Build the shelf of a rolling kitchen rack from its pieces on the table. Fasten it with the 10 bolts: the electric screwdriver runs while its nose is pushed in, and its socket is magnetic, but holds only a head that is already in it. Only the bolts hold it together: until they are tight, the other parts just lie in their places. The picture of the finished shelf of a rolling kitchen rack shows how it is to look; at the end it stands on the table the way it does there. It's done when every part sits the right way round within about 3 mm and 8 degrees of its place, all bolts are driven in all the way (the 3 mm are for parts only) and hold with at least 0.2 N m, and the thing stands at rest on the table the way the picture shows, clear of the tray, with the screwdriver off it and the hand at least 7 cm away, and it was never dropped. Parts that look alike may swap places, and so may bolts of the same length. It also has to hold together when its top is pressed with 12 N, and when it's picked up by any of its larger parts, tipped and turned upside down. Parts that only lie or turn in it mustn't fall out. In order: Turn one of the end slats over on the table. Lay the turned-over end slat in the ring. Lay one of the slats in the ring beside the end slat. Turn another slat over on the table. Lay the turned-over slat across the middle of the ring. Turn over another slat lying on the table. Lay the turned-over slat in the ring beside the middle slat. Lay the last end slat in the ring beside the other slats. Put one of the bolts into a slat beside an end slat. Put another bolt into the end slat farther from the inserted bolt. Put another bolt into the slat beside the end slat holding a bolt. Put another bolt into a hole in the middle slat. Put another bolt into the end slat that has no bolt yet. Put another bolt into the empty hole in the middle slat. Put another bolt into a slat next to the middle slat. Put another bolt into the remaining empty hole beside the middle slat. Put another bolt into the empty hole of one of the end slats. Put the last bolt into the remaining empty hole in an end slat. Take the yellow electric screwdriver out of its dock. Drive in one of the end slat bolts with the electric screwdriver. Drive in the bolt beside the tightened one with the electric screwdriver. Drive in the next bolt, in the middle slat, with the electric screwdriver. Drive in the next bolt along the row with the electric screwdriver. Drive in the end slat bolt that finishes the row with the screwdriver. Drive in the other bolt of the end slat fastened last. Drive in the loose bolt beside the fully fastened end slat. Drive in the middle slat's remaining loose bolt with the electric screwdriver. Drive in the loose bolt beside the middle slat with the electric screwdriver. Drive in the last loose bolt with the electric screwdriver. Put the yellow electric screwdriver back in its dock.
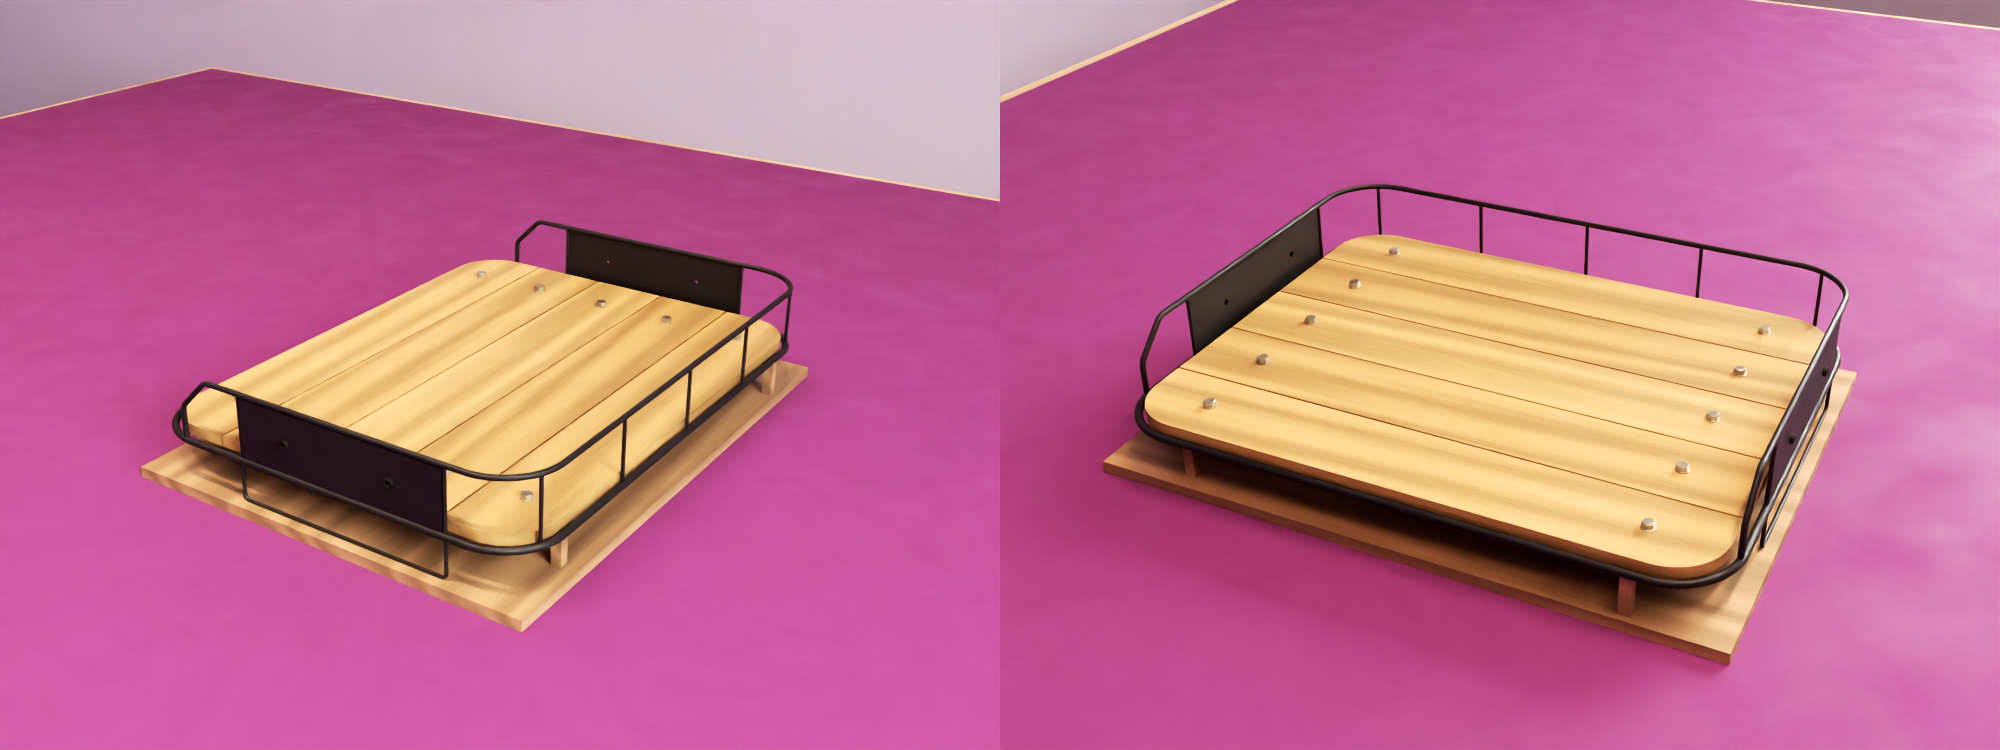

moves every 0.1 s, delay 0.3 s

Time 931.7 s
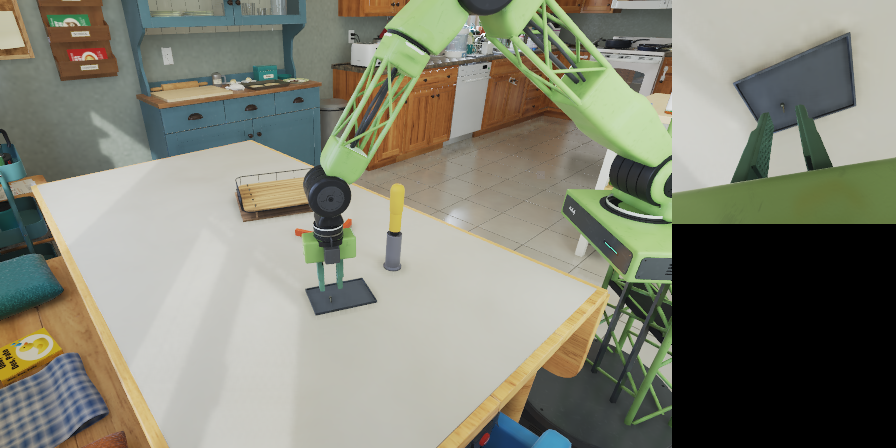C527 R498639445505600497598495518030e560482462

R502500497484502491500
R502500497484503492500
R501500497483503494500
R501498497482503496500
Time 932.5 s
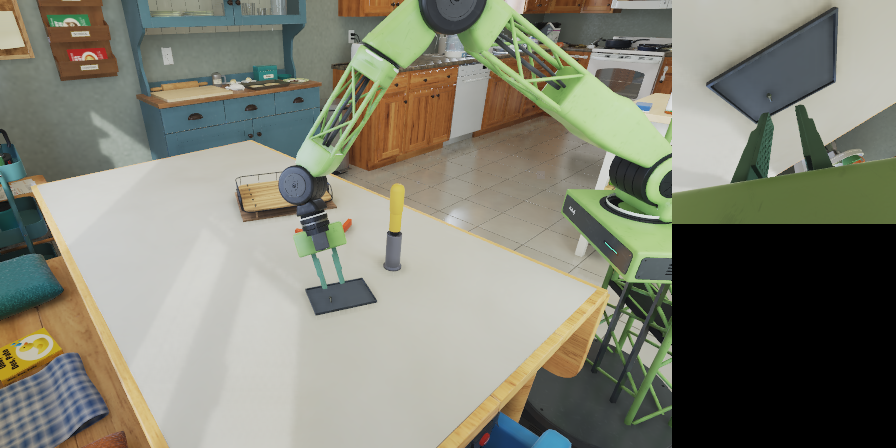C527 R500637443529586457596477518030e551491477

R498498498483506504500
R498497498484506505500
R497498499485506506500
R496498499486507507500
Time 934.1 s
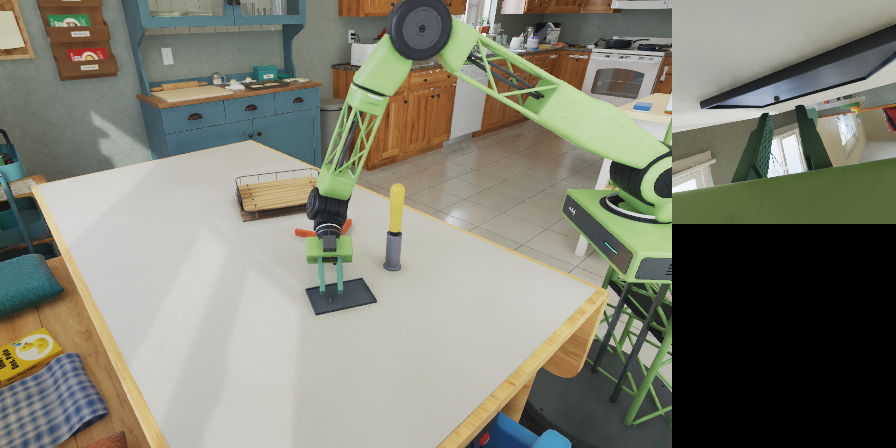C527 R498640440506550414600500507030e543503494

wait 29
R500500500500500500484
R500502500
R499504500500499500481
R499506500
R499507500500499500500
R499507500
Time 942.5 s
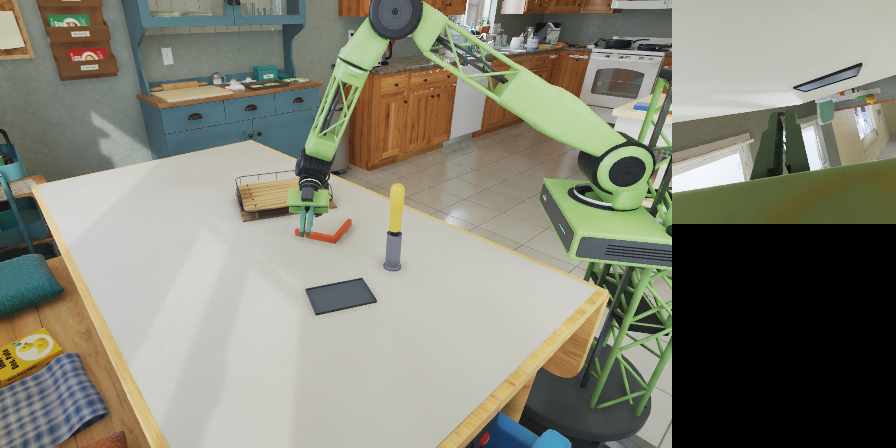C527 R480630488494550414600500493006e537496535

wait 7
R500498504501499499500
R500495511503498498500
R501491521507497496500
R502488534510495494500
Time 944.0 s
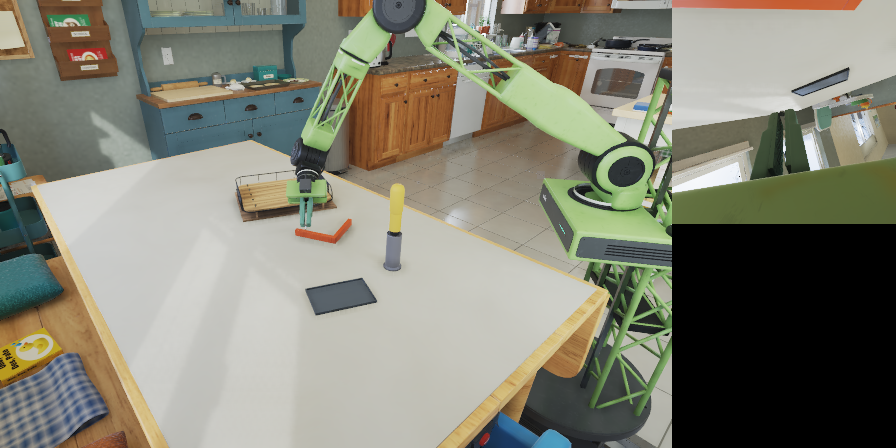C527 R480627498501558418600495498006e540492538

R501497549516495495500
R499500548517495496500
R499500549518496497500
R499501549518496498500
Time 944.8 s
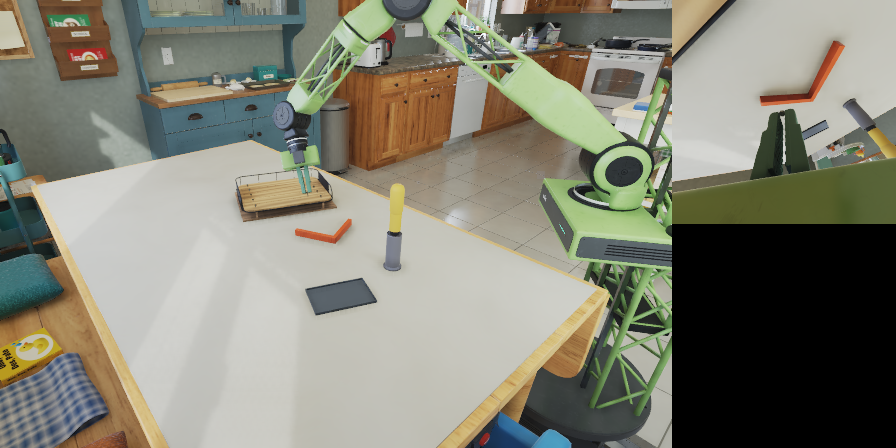C527 R480622540520587455598480505006e546485547

R498504552518497502500
R498502553518497504500
R497502554518497505500
R497502554517497505500
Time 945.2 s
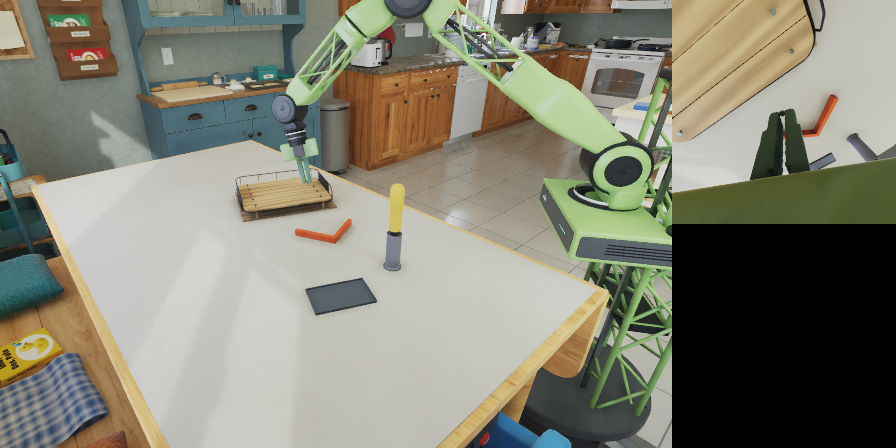C527 R479623562521596480598480504006e548485551

R498503554517497506500
R498505553517497507500
R497507552516497507500
R495508551515496507500
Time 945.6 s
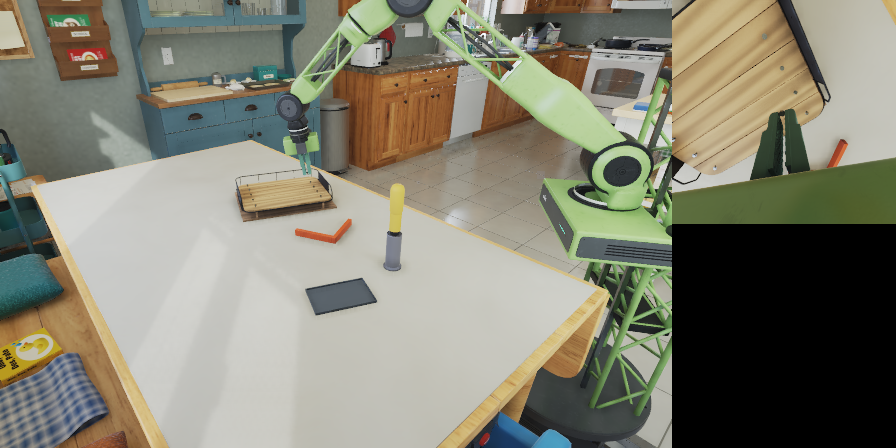C527 R477624589513599508599486504006e551484556

R495510542512497507500
R497516527508498505500
R499518515505498503500
R500515506
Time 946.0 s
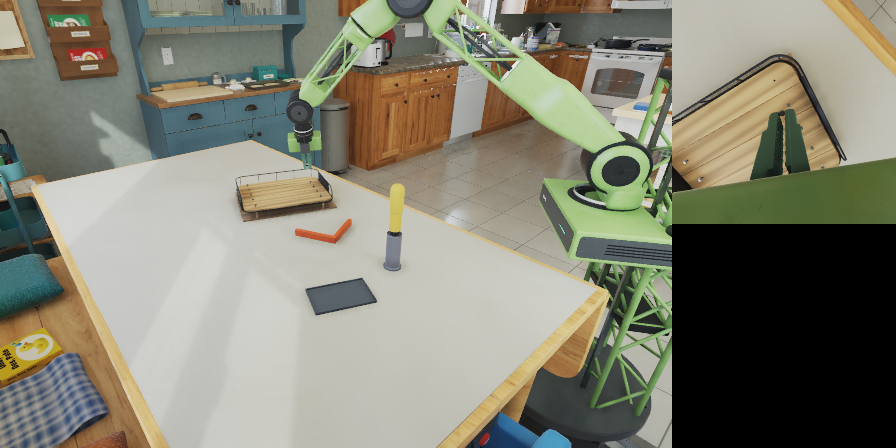C527 R475626611502595530600496507006e551486562

R500508501
R500505500
hold
hold
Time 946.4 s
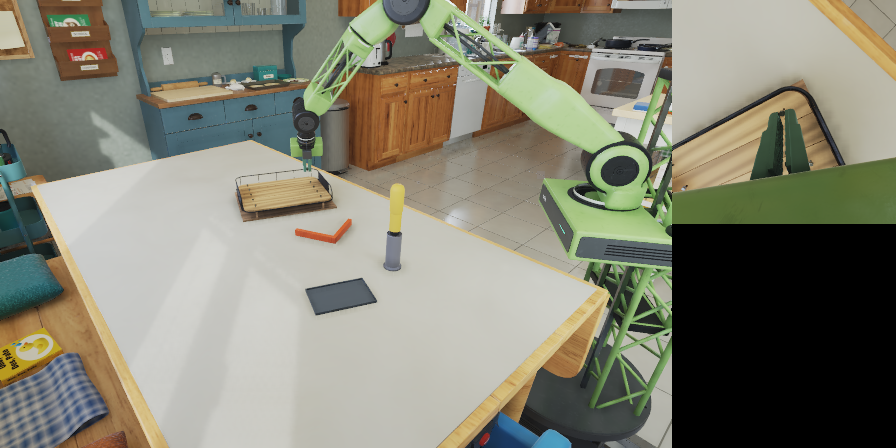C527 R474632617498594535600499508006e550489564

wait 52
R500501500
R499503500
R499505500
R498507500
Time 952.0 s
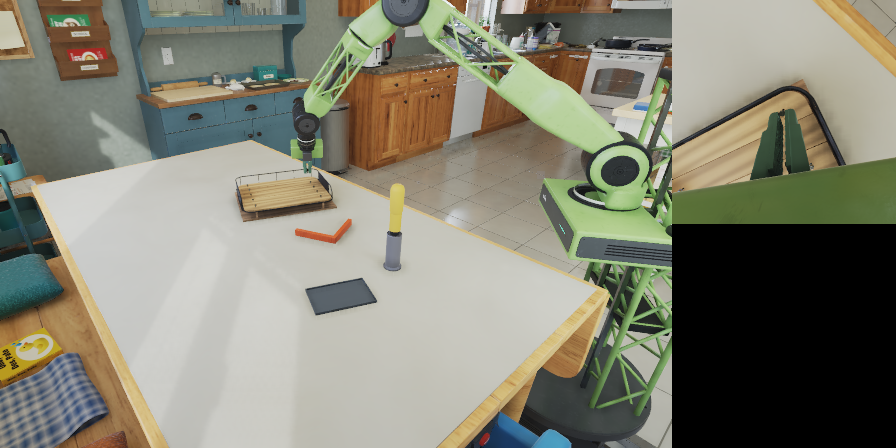C527 R474633617498594535600499508006e549489565

R498507500
R499507500
R500504500
R500502500
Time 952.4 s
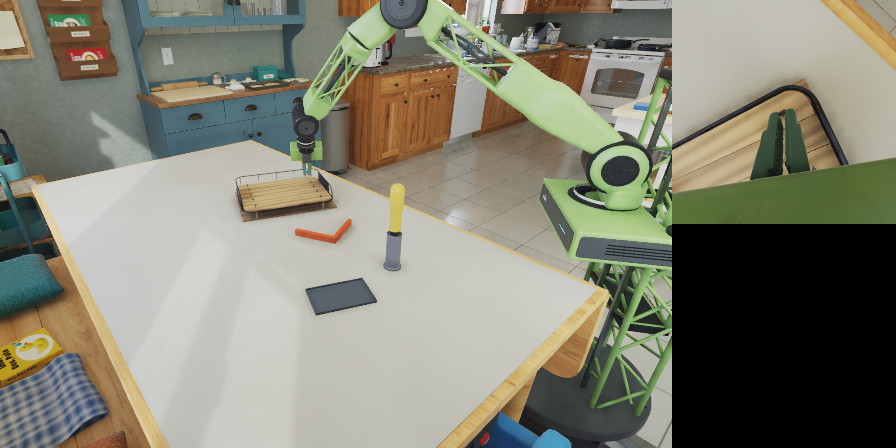C527 R474636617498594535600499508006e548492565

R500501500
hold
hold
hold
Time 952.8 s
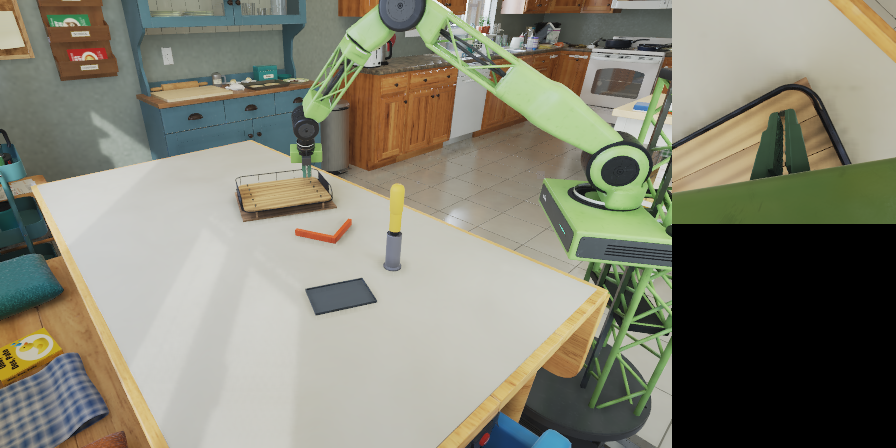C527 R474637617498594535600499508006e547492565

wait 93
R501501499
R501503499
R500505500
R499506501e500507500
R500504500
hold
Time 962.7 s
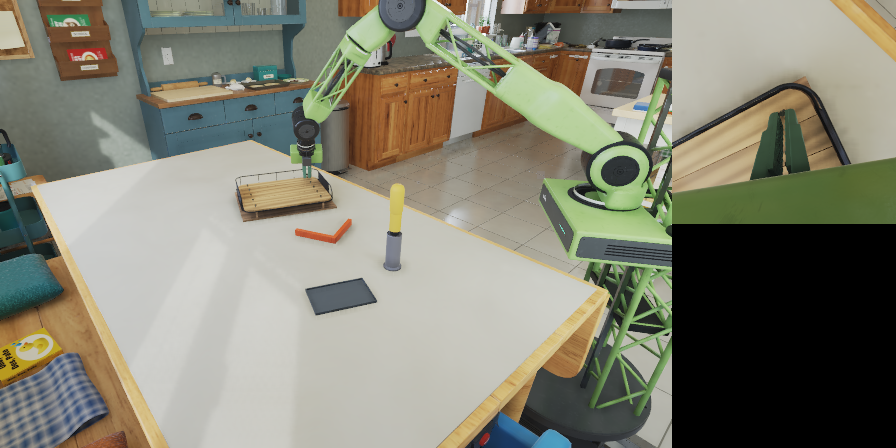C527 R474638616498594535600499508006e547493565

R500499500
hold
hold
hold
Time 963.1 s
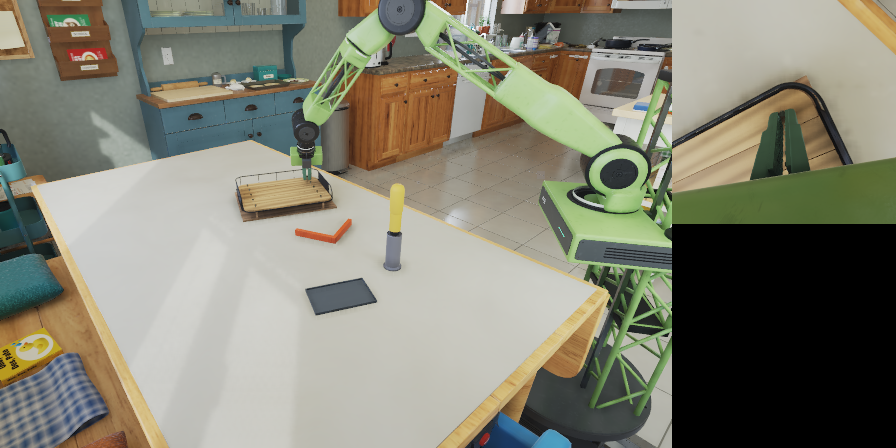C527 R474639617498593535600499508006e547494565

hold
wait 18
R500500500500500500515
R500500500500500500505
hold
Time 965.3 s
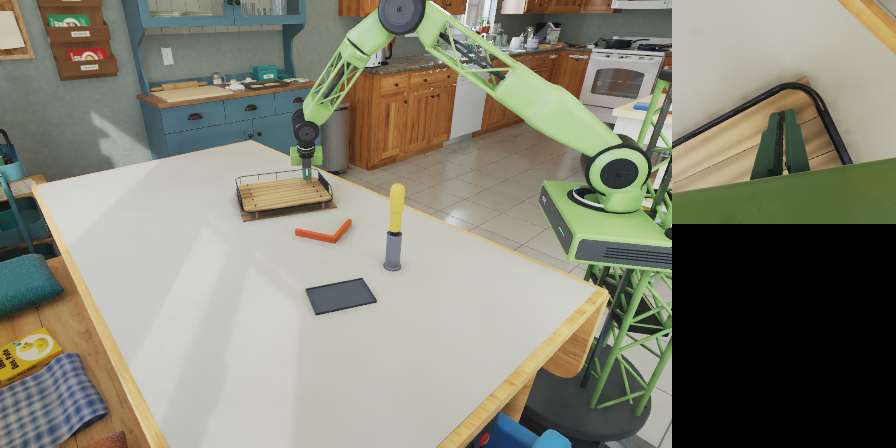C527 R474640617498594535600499508006e547495565

hold
R500500500500500500503
R500499500
R500498500
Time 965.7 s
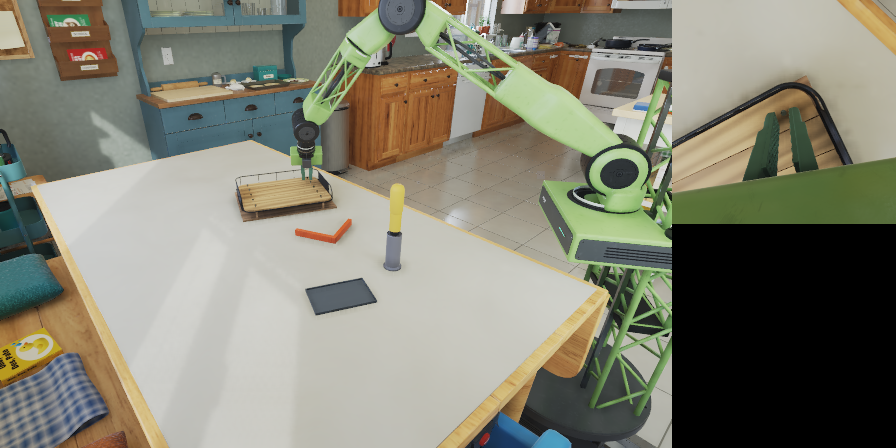C527 R474640617498594535600499508010e547494565

R500498500500500500503
R501498499
hold
R500499500
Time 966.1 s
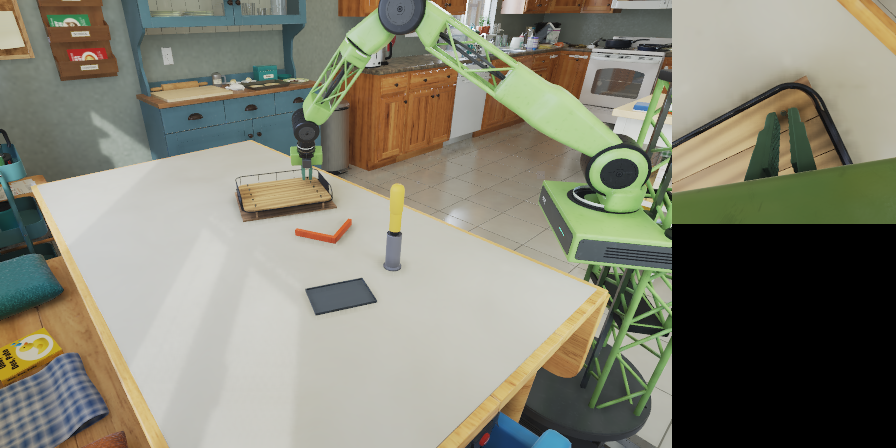C527 R474639617498594535600499508016e548494565

hold
hold
hold
hold
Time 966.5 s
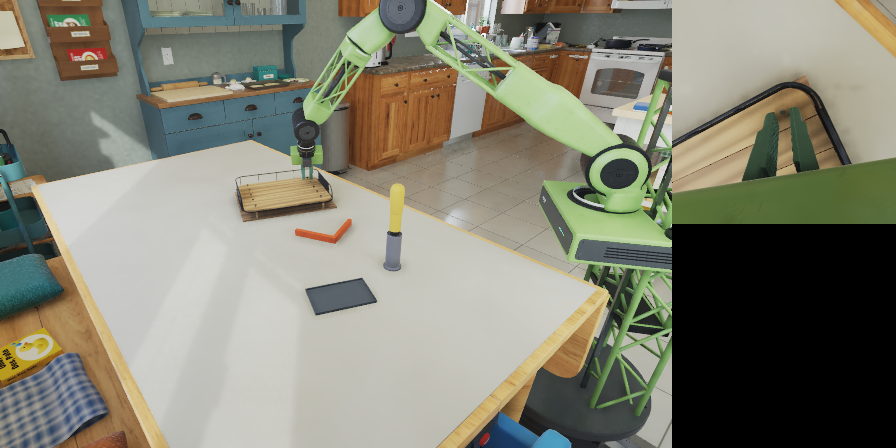C527 R474639616498594535600499508016e548494565

hold
hold
hold
hold
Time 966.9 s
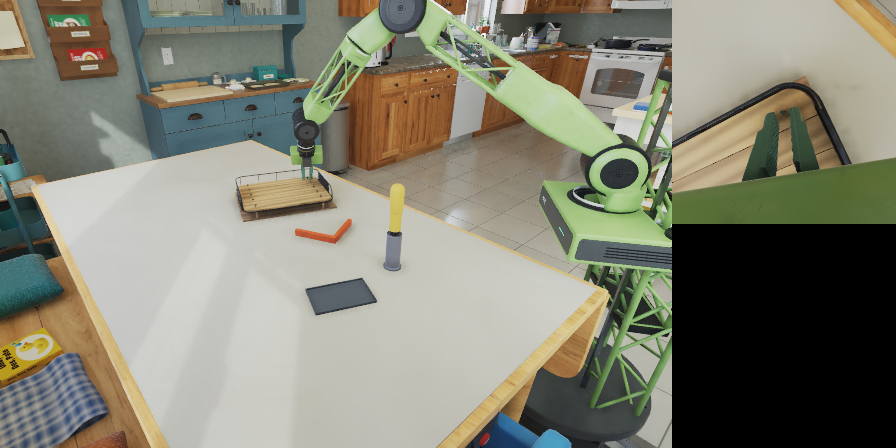C527 R474639616498594535600499508016e548494565

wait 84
R500499500
R500491500
R500481499500501500500
R497470494499503501500
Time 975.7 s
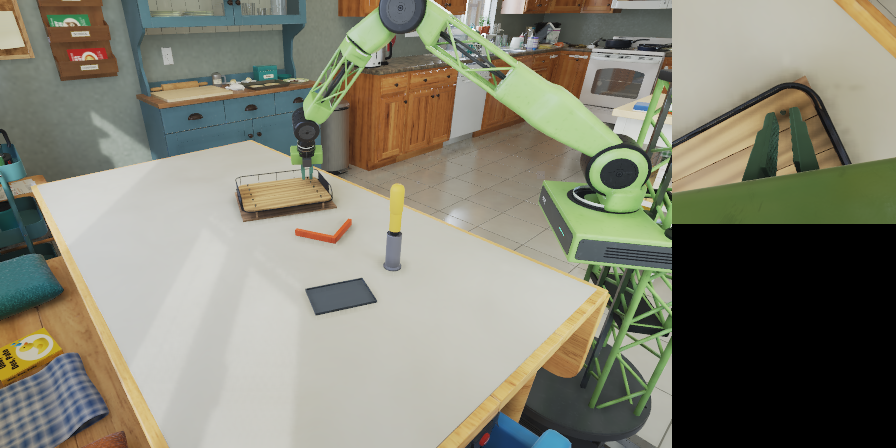C527 R474639616498594535600499508016e548494565

R492465488499506501540
R488466478497510502540
R484472469496514503540
R481477465495516503540
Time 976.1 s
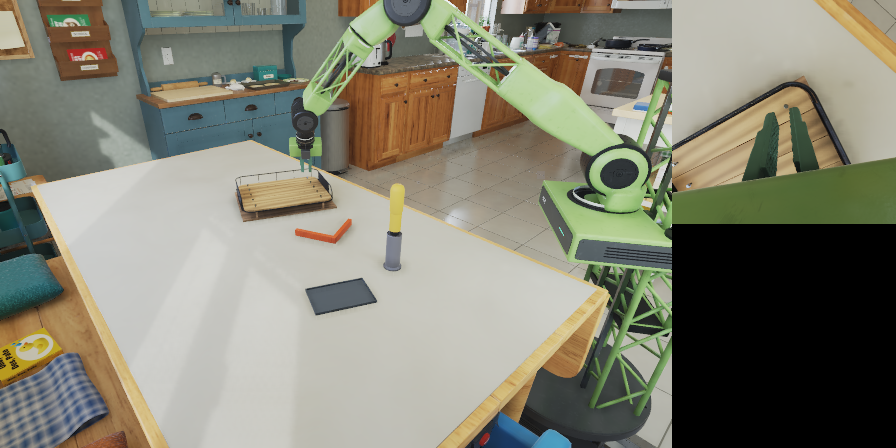C527 R473629615498594535600500505016e550489563

R479479464494516503540
R479479464492516503535
R479479462491516503500
R479477460491516503500
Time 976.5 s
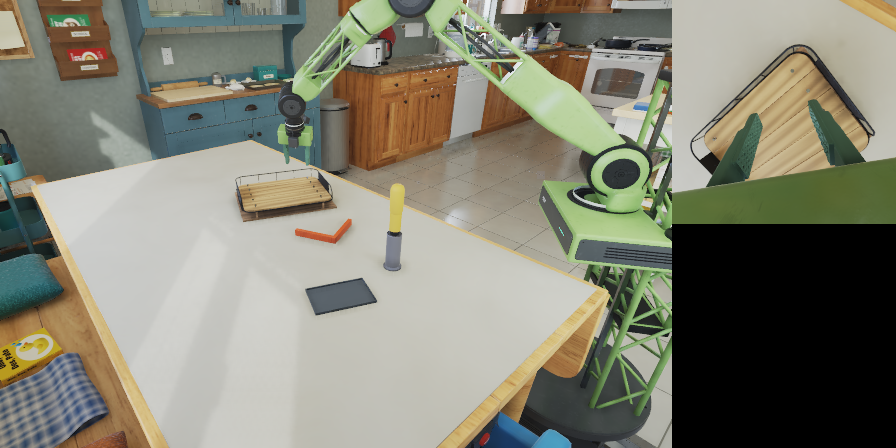C527 R466617601500596529599504484068e551484555

R478476459490515503500
R478477459489514502500
R479480462489513502500
R483485470491509501500
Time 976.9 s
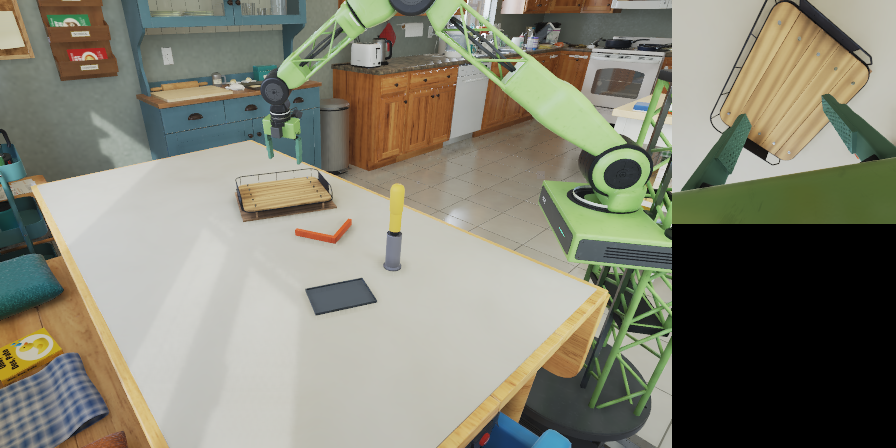C527 R457607584502599516591505460096e550483548

R489488481494506501500
R494494491496503501500
hold
R500501500
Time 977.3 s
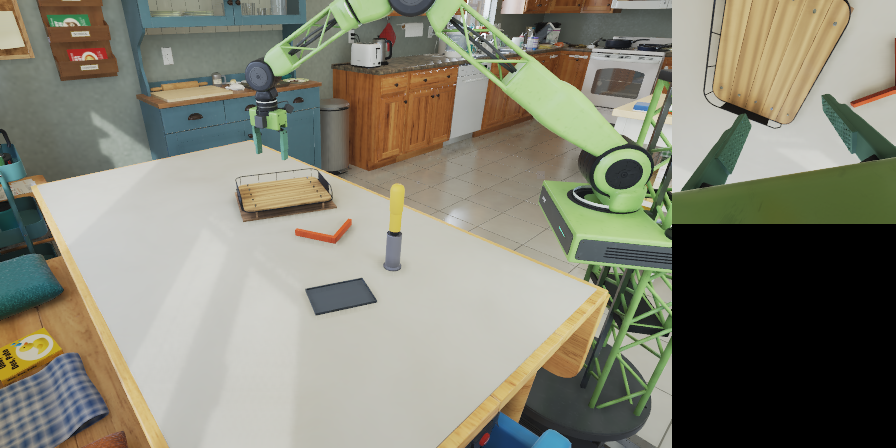C527 R449599569501600502583500444096e548483543

hold
R500500500
hold
hold
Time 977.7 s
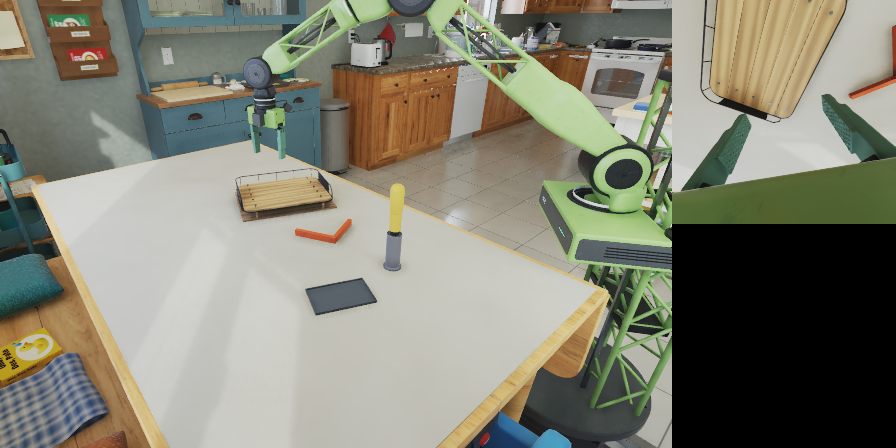C527 R448598568500600500582500443096e548483543

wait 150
B499501501
B492506507
B482514516
B477518521
B482514517
hold
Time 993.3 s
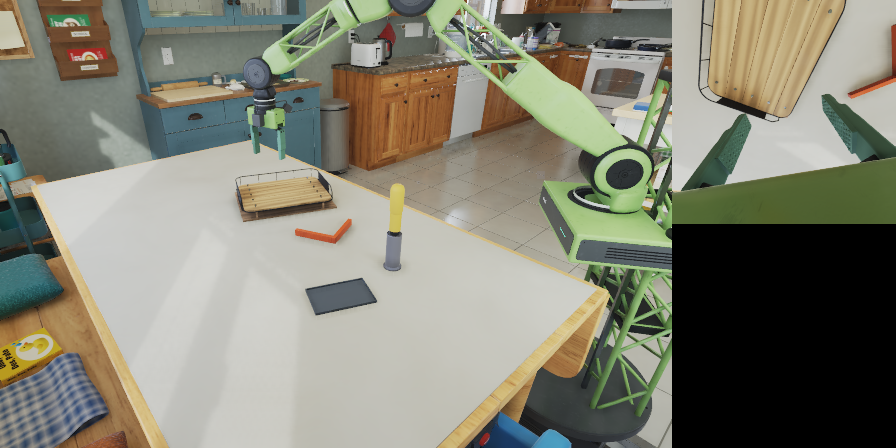C527 R448599565500600500583500444096e549483541

hold
hold
hold
hold
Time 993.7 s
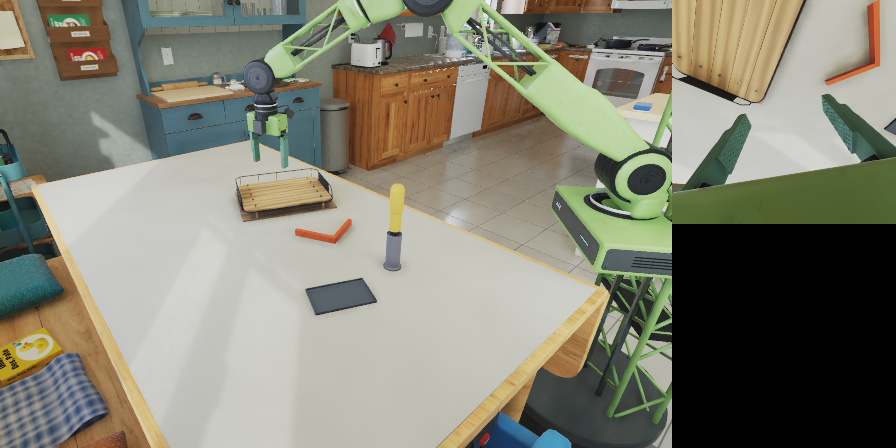C527 R452598546500600500585500448096e553483527

hold
hold
hold
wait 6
R505499497500498500500
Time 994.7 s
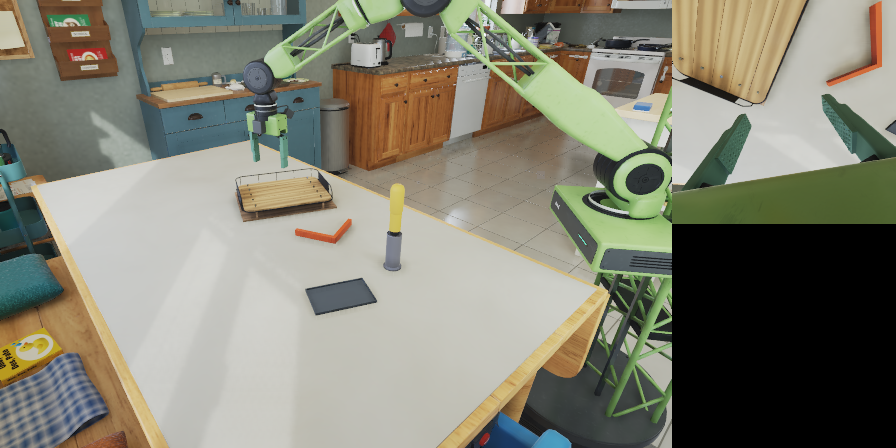C527 R452598547500600500585500448096e553483528

R511497492500495500500
R521494483500491500500
R531492476500487500483
R537489472500485500500
R538489470500484500470
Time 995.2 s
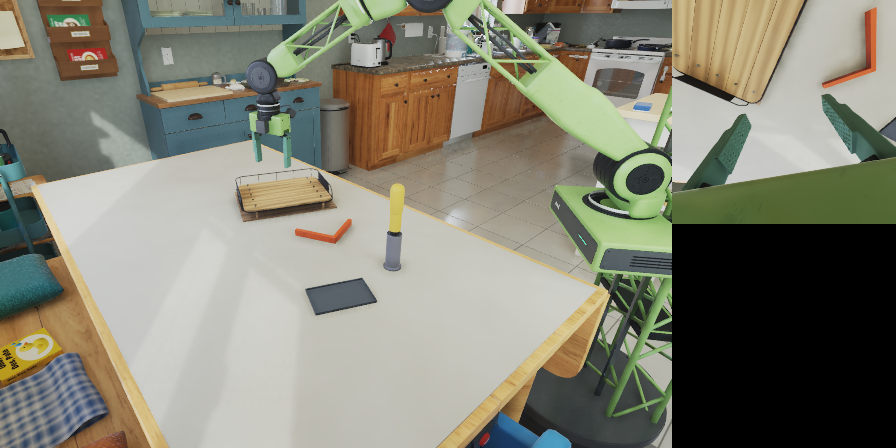C527 R455597545500600500588500452096e555481527

R538491470500484500500
R539490470500484499500
R539490470500484499500
R538490468500484499500
